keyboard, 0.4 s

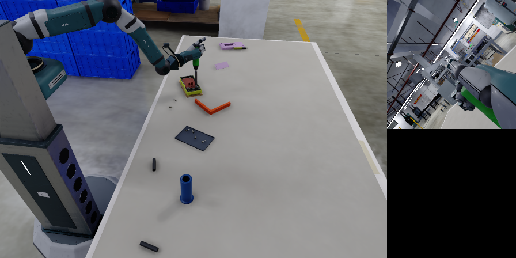R 33 551 1279, 39 -15 91, 91 -10 -40, 0, tips 67 94 79, 22 41 75, 4 40 74. Base. Camera 1551, 0 66 75, 100 0 0

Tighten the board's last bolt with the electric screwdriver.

> f6
